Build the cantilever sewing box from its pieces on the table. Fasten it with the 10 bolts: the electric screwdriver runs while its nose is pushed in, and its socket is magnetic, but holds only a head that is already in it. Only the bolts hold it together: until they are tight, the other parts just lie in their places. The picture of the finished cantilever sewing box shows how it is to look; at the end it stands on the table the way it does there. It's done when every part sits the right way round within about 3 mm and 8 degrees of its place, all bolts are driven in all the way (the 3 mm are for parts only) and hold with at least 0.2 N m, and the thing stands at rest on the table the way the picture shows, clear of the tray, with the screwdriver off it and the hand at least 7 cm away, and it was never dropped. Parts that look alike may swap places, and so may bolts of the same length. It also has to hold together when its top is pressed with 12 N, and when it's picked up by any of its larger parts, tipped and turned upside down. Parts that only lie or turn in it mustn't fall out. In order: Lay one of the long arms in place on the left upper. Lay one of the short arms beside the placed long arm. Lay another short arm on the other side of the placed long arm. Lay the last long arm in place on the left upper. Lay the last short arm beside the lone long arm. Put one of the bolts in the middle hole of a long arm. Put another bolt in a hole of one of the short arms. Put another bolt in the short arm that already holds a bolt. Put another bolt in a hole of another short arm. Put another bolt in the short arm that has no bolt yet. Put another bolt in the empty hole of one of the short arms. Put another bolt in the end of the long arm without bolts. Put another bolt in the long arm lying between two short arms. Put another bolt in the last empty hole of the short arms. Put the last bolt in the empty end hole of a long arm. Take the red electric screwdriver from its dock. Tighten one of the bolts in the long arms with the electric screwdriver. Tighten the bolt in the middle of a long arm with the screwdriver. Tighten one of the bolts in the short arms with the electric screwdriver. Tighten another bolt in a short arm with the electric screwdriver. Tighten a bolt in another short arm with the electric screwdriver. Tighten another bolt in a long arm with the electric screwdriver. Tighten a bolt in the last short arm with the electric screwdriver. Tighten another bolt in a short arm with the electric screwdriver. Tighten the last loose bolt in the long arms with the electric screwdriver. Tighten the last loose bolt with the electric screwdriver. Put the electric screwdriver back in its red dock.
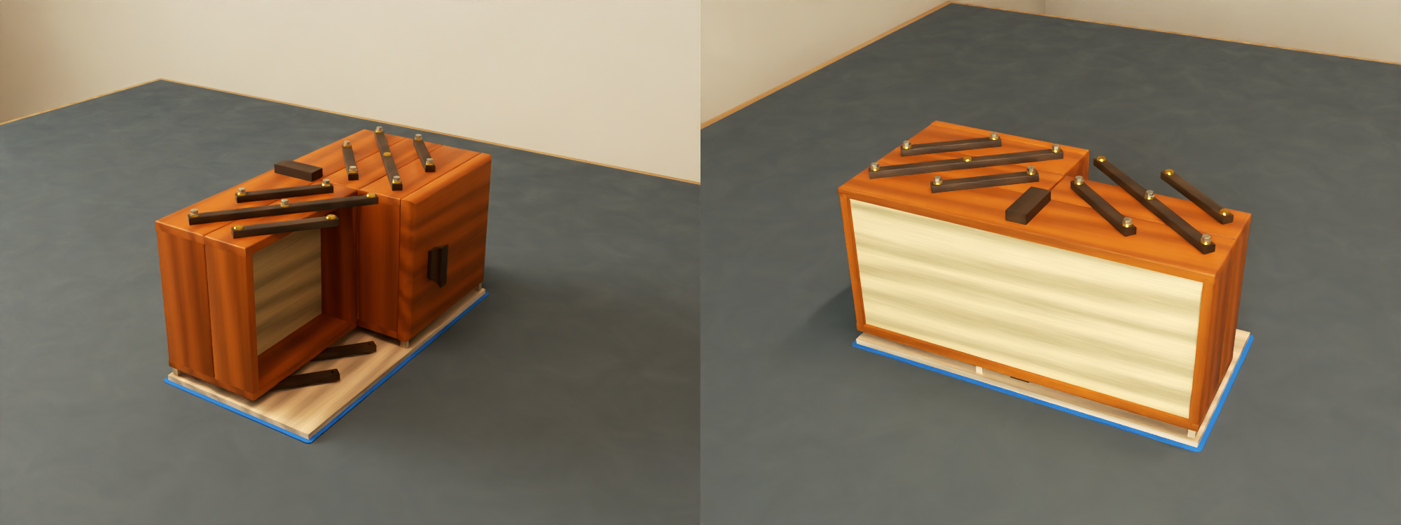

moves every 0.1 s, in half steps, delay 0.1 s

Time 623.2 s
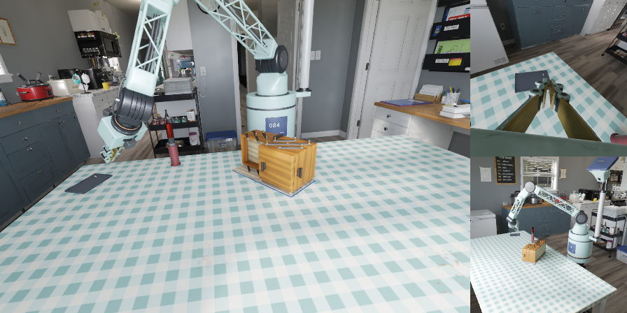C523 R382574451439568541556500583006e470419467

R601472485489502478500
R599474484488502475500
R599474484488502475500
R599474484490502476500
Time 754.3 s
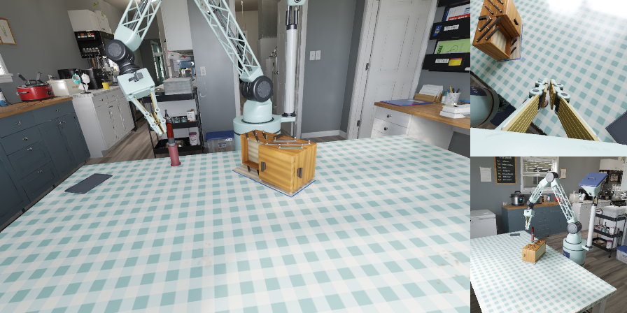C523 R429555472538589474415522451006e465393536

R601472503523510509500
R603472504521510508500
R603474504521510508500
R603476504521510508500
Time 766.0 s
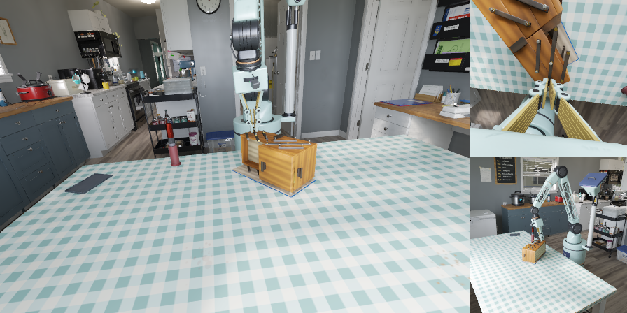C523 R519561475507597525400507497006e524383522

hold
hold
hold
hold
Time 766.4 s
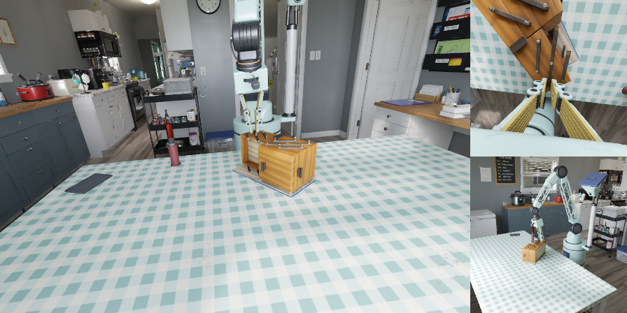C523 R519561476507597525400507497013e524383522

hold
hold
hold
hold
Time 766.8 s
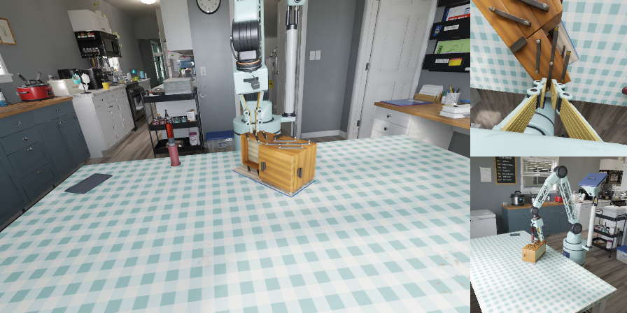C523 R519561475507597525400507497013e524383522

hold
hold
hold
hold
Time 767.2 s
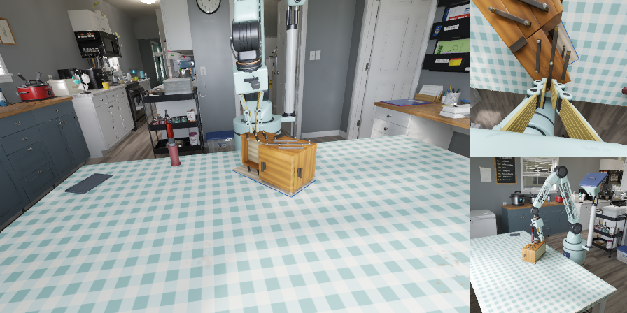C523 R519561475507597525400507497013e524383522

hold
hold
hold
hold
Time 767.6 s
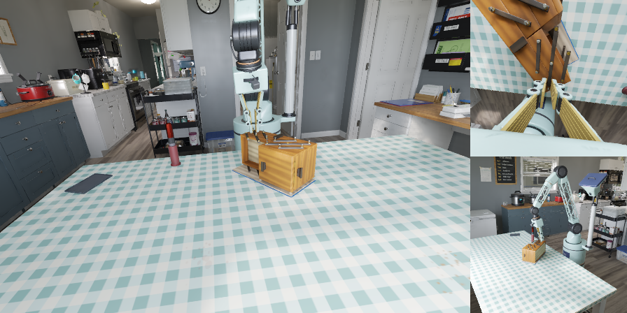C523 R519561475507597525400507497013e524383522

hold
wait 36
R500498500
R500492500
R498482499
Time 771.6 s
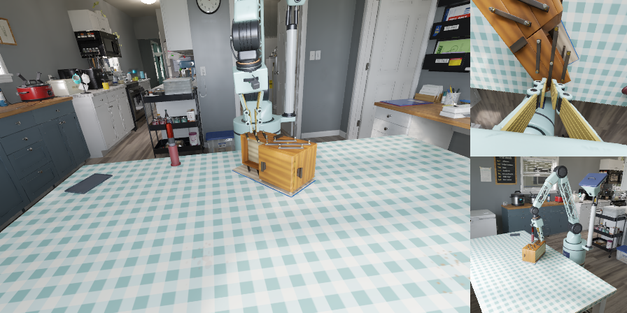C523 R519560475507597525400507497013e525383522

R497470500
R480464503497500500500
R455460508496502502511
R431460510494502501500
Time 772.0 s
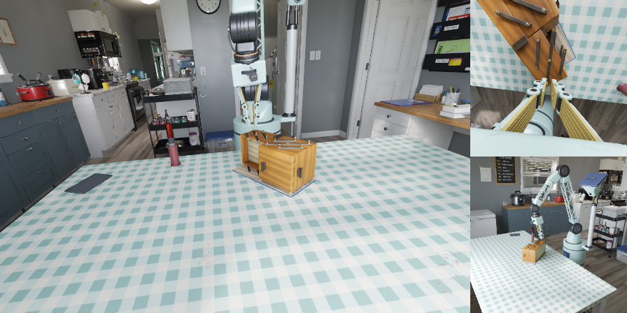C523 R515553476506597523400507498013e524380531

R413466512493502503517
R399470515495504504500
R396474515495504507507
R396476515494502508500
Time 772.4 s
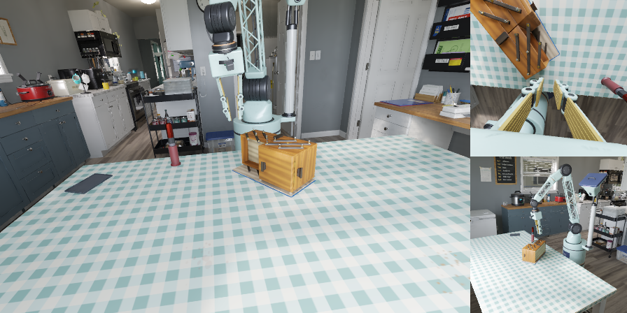C523 R494546479508598517400508500036e518377541

R399480515494502508506
R396482515494502508500
R395484514494502508510
R395486517496502509500
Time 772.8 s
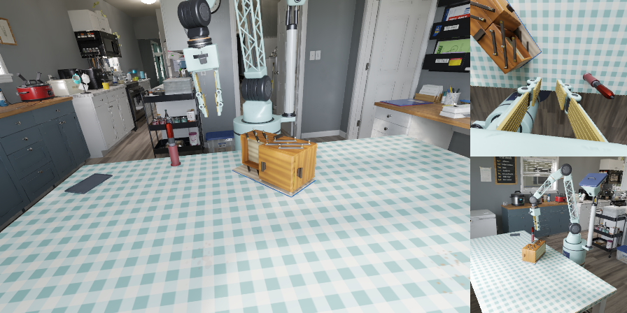C523 R469541482506599510400506502052e513377546

R394488516496502509500
R394490516494502508500
R394492516493502510500
R395494514495502511500
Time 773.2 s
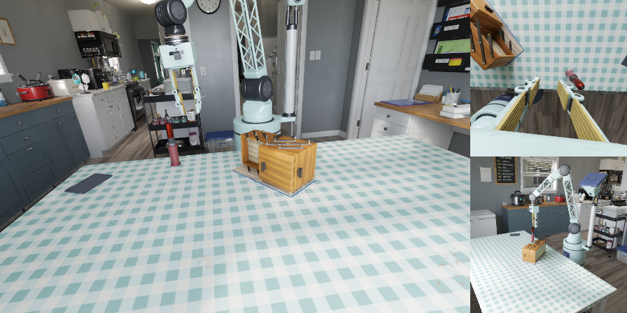C523 R445539486504600504400504504052e506378548

R398496513496504509500
R410506513497504508500
R431516510497502508500
R459520506
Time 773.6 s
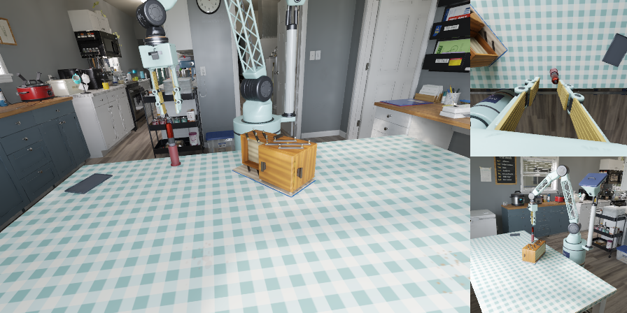C523 R428540488503600500400503506052e497380547

R482518502
R496512499
hold
hold
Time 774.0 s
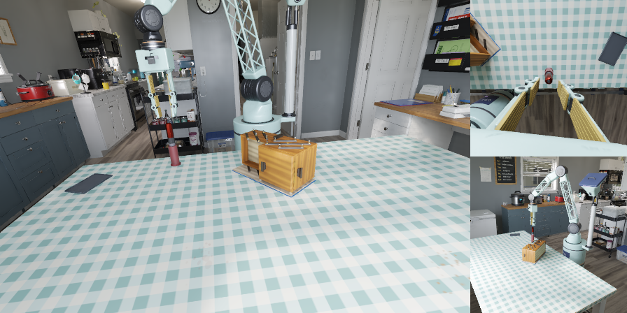C523 R427542488501600501400501506052e495380546

R500502500
hold
hold
hold
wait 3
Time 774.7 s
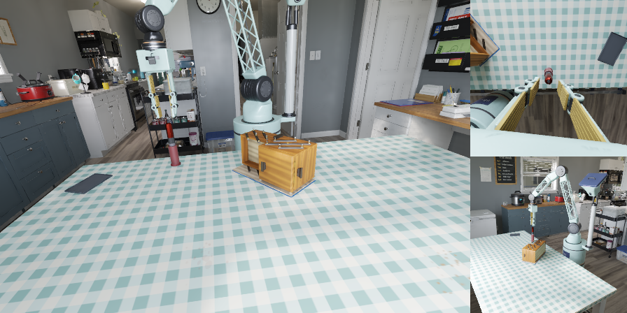C523 R427542488500600501400500506052e495380546

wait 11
R500508500
R500518500500498500500
R500534500500496500500
R501548498498494499500
R500562497
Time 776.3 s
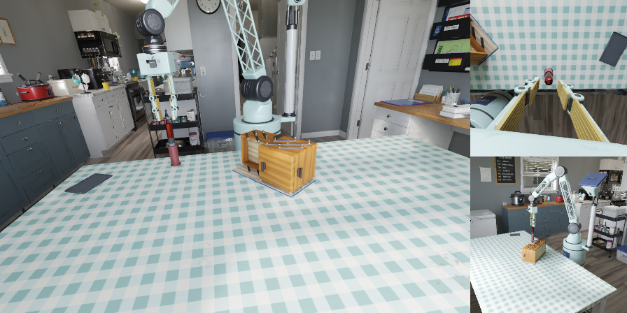C523 R427548488500600501400500504052e491382542

R498570499
R501568498
R500562500
R500548500
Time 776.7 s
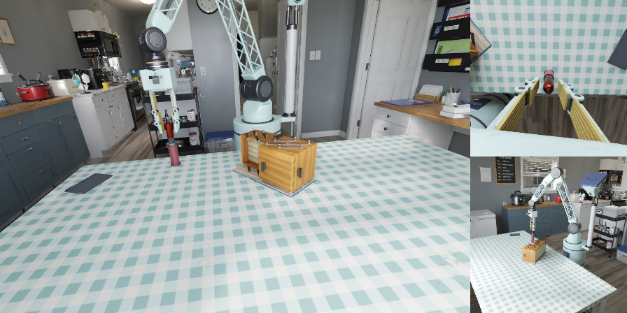C523 R427563488501600501400501503052e482387535

R500532500
R502520501
R500512500
R500506500
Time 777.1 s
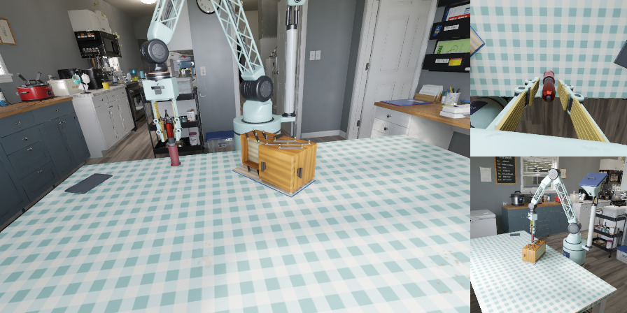C523 R427570488501600500400501503052e479389532

hold
hold
R500500500500500500460
R500500500500500500460
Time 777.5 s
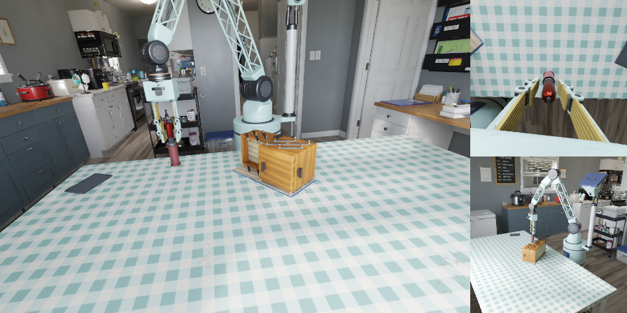C523 R427570488501600500400501503050e479389532

R500500500500500500460
R500500500500500500460
R500500500500500500472
hold
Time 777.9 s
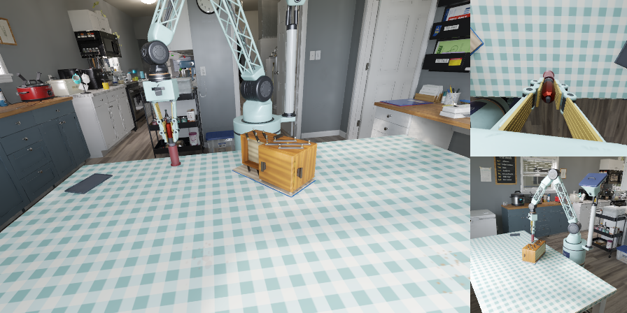C523 R427570488501600500400501503027e479389532

hold
hold
hold
hold
hold
hold
hold
R500500500500500500500
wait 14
R500498500
R500492500
R500482500
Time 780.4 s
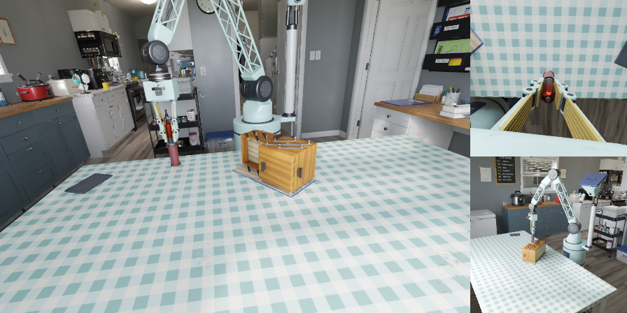C523 R427570488500600500400500503027e479389532

R500470500
R500458500
R499450502
R499442502
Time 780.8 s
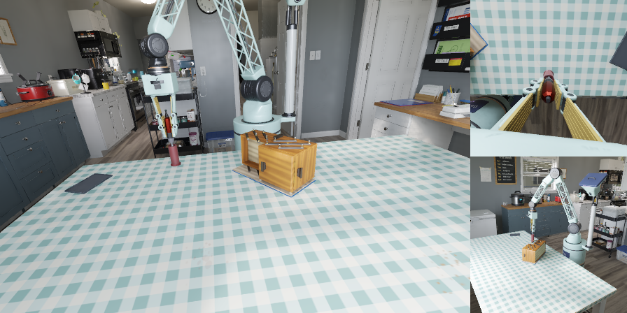C523 R427561488500600500400500503027e484385537

R500430500
R506422499
R513418499500496500500
R531424497500490500500
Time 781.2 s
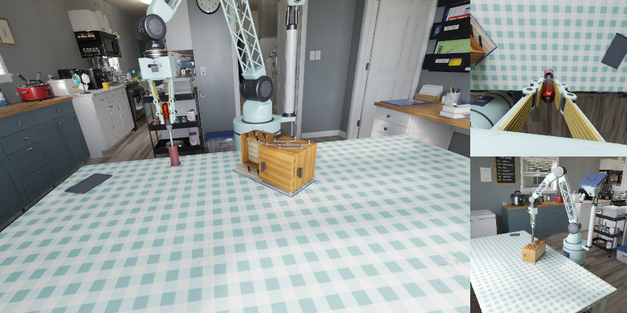C523 R428545488500600500400500501027e495380545

R561436494501484498500
R585450491501480498500
R595460494501480498500
R601468495501480496500
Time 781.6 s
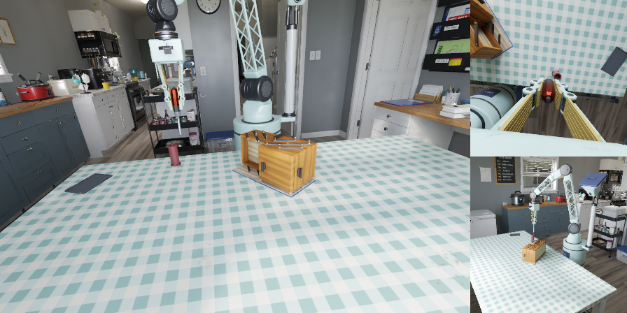C523 R445533487498600500401498488027e511376554

R602474494499480494500
R603478492499478494500
R605480493499478494500
R603482492500480493500
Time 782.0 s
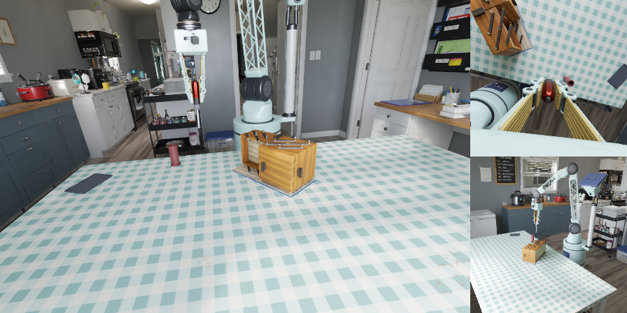C523 R467528485497600500404497472027e524373564

R602486494500480493500
R603488492500480493500
R605490493500480493500
R603494492499478492500
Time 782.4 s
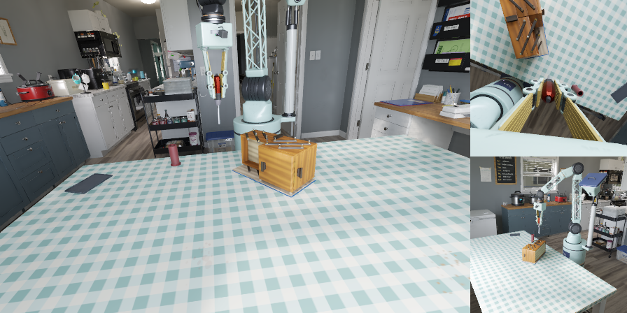C523 R490525484497600501409497458027e531373573

R601496493499478492500
R598498493499482492500
R591502493499484492500
R575510494500486493500
